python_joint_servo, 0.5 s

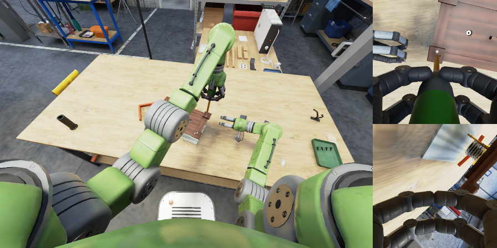R joints 30 -18 51 65 99 -108 -85, 538 -199 96, 52 75 -42, -33 63 71, 0, tips 18 -6 129, 18 6 129, -18 7 130, -18 -7 130. L joints -33 42 62 12 66 -154 -8, 550 -113 274, -1 -3 -100, 29 96 -3, 6, tips 19 11 129, 18 -11 130, -18 -7 129, -18 10 129. Torso joints 652. Base. Camera 104 -1 726, 54 1 -84, 1 -100 0
right.servo_j([0.523, -0.320, 0.890, 1.138, 1.735, -1.881, -1.490])
right.gripper.move(0.000)
right.move_thumb(0.018, -0.006, 0.129)
right.move_index(0.018, 0.006, 0.129)
right.move_middle(-0.018, 0.007, 0.130)
right.move_ring(-0.018, -0.007, 0.130)
left.servo_j([-0.575, 0.731, 1.077, 0.209, 1.154, -2.681, -0.142])
left.gripper.move(0.006)
left.move_thumb(0.019, 0.011, 0.129)
left.move_index(0.018, -0.011, 0.130)
left.move_middle(-0.018, -0.007, 0.129)
left.move_ring(-0.018, 0.010, 0.129)
torso.move(0.652)
base.move(0.000, 0.000, 0.000)

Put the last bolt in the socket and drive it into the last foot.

right.servo_j([0.541, -0.215, 0.658, 1.148, 2.031, -1.813, -2.328])
right.move_thumb(0.018, -0.004, 0.128)
right.move_index(0.018, 0.001, 0.126)
right.move_middle(-0.018, 0.001, 0.126)
right.move_ring(-0.018, -0.001, 0.126)
left.servo_j([-0.641, 0.935, 0.847, 0.205, 1.094, -2.611, -0.169])
left.gripper.move(0.000)
left.move_thumb(0.018, 0.001, 0.123)
left.move_index(0.017, 0.012, 0.109)
left.move_middle(-0.019, 0.010, 0.117)
left.move_ring(-0.018, -0.014, 0.107)
